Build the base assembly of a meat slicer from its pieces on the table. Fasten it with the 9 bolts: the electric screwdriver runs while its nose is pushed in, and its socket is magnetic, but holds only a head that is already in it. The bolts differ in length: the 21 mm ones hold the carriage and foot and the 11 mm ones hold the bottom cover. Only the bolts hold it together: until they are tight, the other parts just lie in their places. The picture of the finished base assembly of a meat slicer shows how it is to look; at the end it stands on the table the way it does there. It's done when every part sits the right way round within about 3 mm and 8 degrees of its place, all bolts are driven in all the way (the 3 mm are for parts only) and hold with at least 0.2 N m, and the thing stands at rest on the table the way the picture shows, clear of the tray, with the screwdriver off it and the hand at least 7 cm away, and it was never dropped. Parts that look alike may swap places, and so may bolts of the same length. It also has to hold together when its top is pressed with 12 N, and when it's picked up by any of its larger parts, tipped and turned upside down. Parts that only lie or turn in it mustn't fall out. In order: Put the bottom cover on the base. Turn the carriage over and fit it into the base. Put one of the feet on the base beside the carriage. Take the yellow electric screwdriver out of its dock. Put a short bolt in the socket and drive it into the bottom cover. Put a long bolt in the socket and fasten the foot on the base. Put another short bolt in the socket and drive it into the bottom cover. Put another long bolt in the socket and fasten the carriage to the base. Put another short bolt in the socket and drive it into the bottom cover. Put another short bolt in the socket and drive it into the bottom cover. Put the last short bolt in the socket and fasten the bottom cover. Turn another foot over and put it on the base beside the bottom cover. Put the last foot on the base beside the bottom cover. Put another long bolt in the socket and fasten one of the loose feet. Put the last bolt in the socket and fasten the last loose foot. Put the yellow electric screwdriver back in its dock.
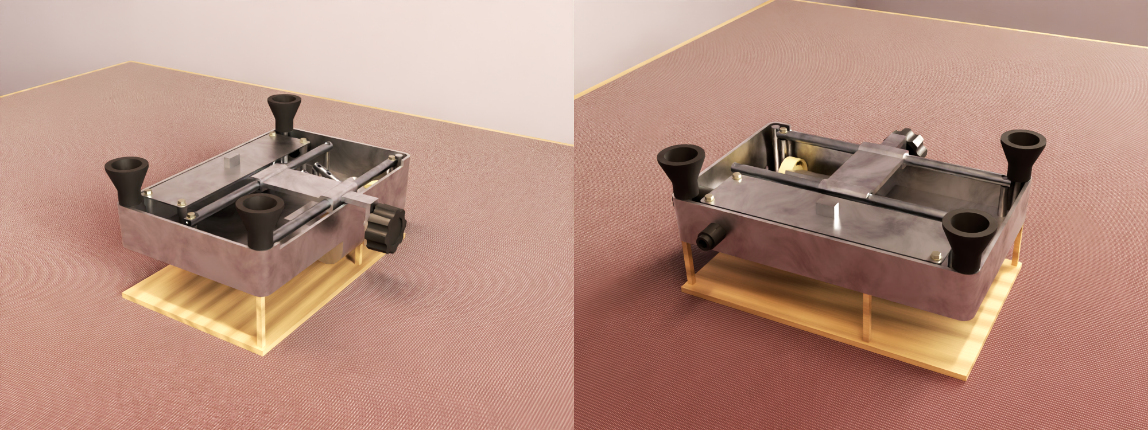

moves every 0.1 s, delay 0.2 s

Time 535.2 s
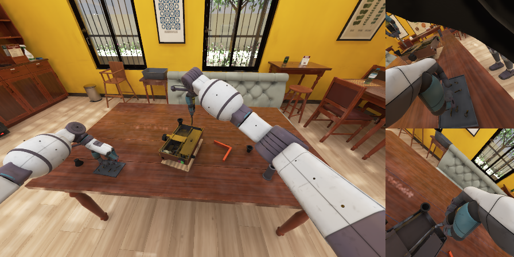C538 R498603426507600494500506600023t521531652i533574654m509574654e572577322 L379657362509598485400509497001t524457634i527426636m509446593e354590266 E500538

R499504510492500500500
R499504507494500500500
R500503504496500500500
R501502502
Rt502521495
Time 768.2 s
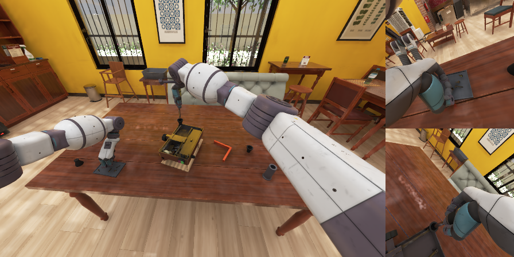C538 R477596436511599497475506597022t521531652i533574654m509573654e557552328 L376660366485599499491499600000t525451633i528435635m509445580e367566295 E500538

Lt501496498
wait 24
L500498500
L500495500
L501492500500498501500
Rt502520494 L502490501501496501500
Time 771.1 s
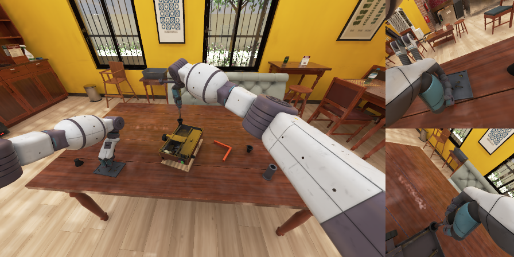C538 R477596436511599497475506597022t521531652i533574654m509573654e557552328 L376660367485599499491499600000t525451633i528435635m509445579e367566294 E500538

L504488502501493502500t501495498e500493502
Ri498487495 L505487503500490503500
L508488504500486504500
L508491504500483504500
L508491505500482505500
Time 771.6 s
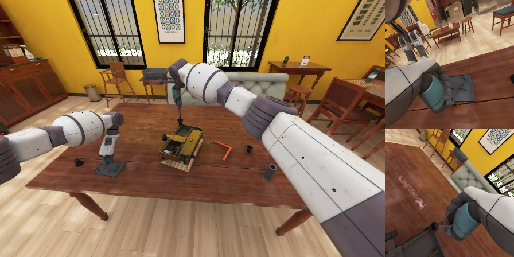C538 R477596436511599497475506597023t521531652i534574654m509573654e557553329 L378654368481598498476498597000t525451633i528435635m509445579e368564296 E500538

L509492505500482505500
L510492505500482505500
Rm500494497 L509492505500482505500
L509492505500482505500e504497505
L508492505499482505500
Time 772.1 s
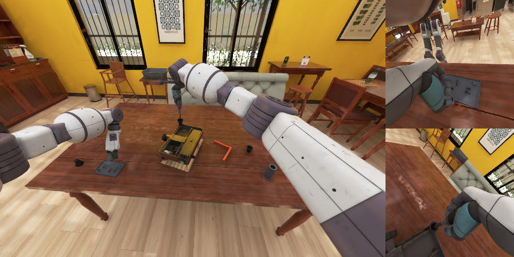C538 R477596436511599497475506597022t521531652i534574654m509573654e557553328 L382650370474596491449495586000t525451633i528435635m509445579e370565297 E500538

L508492506498482505500
Rt503521495 L508492506498482504500
L509493505498482504500
L508493505498482505500
L508492506498482505500
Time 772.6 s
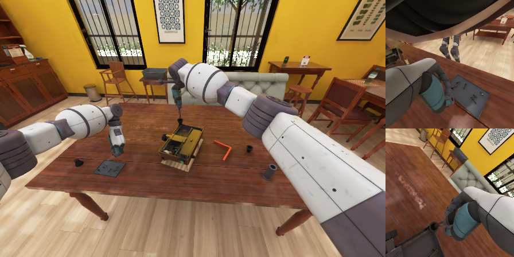C538 R477596436511599497475506597022t521531652i534574654m509573654e557552328 L386645373471593477423491563000t525451633i528435635m509445579e374564301 E500538

L508492506498482504500e504497504
R499497498501499500500 L507492505497482503500
R497495496502497501500 L507492505497482503500
R494491491503495501500 L507493505496482503500
R492487488504493502500t503521494 L507492505496482503500
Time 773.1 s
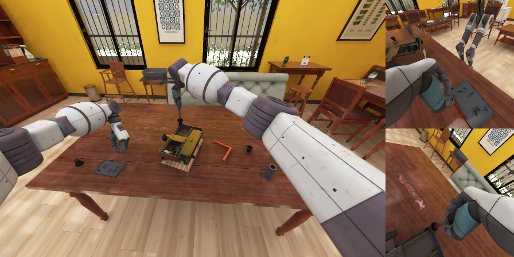C538 R477595435510599498473504596022t521531652i534574654m509573654e558553328 L391641375473589463407487535000t525451633i528435635m509445579e376564303 E500538

R488483483505490502500 L508492505496482503500
R486483480507487503500 L507492504496482503500
R484483478507486504500 L507493504496481502500e497497499
R485487477507485504500 L507492504496481502500
R485490477507485505500e523508496 L507492505495482502500
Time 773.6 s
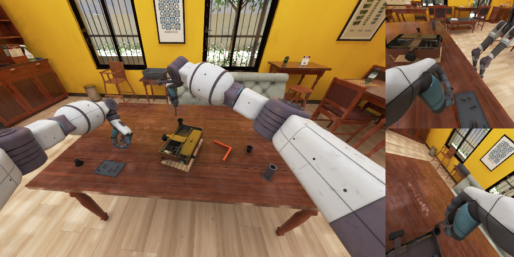C538 R471589428506599510457494590022t521531652i534574654m509573654e566554328 L394638377482585450402483507000t525451633i528435635m509445579e377564303 E500538

R485493477507485505500 L507492505495482501500
R486496477507485506500 L506492505495482501500
R486497477506485506500 L506492504496482500500
R487499478506485506500 L506493503495482500500
R487498478506485507500 L506493503495481500500
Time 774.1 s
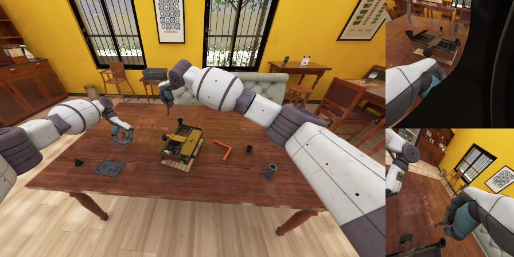C538 R462584416492597524435477572022t521531652i534574654m509573654e579561324 L399633379500579439406479474000t525451633i528435635m509445579e374563301 E500538

R488499478505485507500e516514493 L506493504495481500500e486497489
R488498478505485508500 L506493503495482499500
R488499478505485508500 L506492503496482498500
R489500478504485508500 L505493502496481498500
R489500477504485508500e510511493 L505493503496481498500
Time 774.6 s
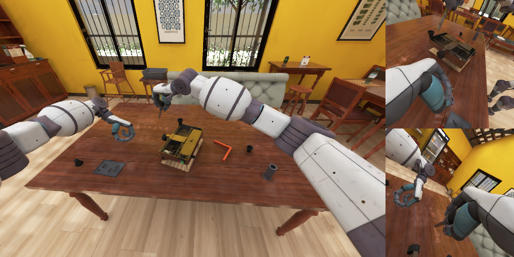C538 R455583405475592530423463552022t521531652i534574654m509573654e585567322 L403629381519573435417476449000t525451633i528435635m509445579e370563298 E500538

R490499477504485508500 L505493502495481498500
R490499478503485508500 L506492502496481497500
R491500479502485509500 L507493501496482497500t502495497
R490500480502485509500 L506493502496482497500e481497479
R490500480502485509500 L506493502496481496500
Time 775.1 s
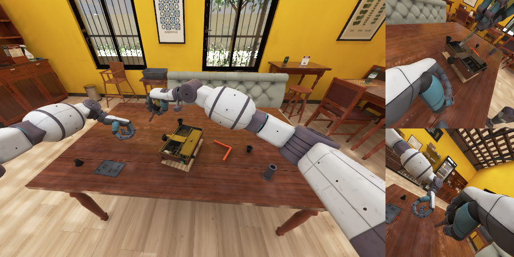C538 R449584394456585528419449527022t521531652i534574654m509573654e590574318 L407625383543567439437474427000t525451633i528435635m509445579e361563289 E500538

R490502482501486508500 L506493501497481496500
R490502485501489507500 L507492500497482496500
R489505489500492505500 L508491500498484497500
R488508493500494503500 L508490499498487497500
R489509497 L508490499499491498500e490493488
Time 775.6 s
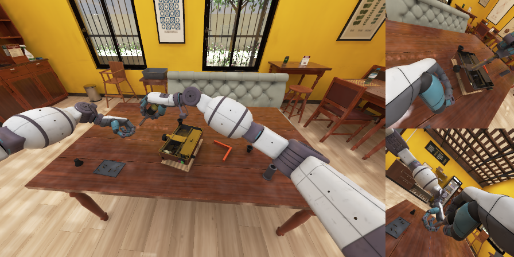C538 R443584384439577519423437507022t521531652i534574654m509573654e588586314 L412621384564560452461471412000t525451633i528435635m509445579e352562279 E500538

R491508499t504521494e492503500 L508492499499494498500
R495506500 L507493500
R497502500 L505494500500498499500
L502498499500499500500
R499499500t503521494 L500499499
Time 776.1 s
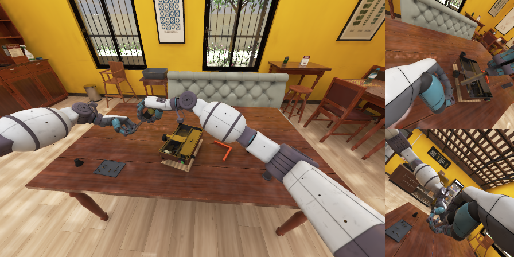C538 R439588383437576516424435504022t522531652i534574654m509573654e583591314 L416616385571557459472470409000t525451633i528435635m509445579e348559273 E500538

hold
R500499499 Lt501495497
hold
hold
hold
hold
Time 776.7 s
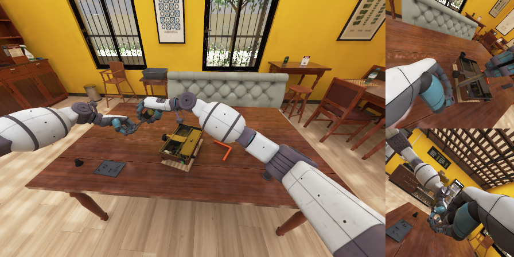C538 R438589383437576516424435504022t522531652i534574654m509573654e582592314 L416616384572557460472470409000t525451633i528435635m509445579e347559273 E500538

hold
hold
Li500503499
hold
Rm499495498
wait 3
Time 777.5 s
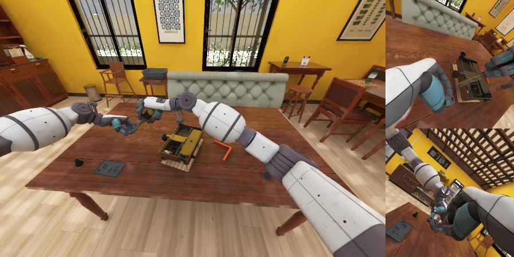C538 R438589383437576516424435504022t522531652i534574654m509573654e582592314 L416616384572557460472470409000t526451633i528435636m509445579e347559273 E500538

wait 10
Rt502521494
Li501504498
hold
Lt500495497
hold
hold
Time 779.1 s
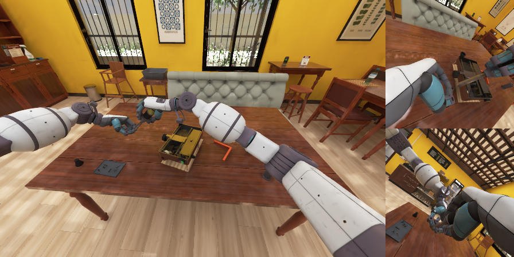C538 R438589383437576516424435504022t521531652i534574654m508573654e582592314 L416616384572557460472470409000t526451633i528435636m509445579e347559273 E500538

hold
hold
hold
Ri497487495
hold
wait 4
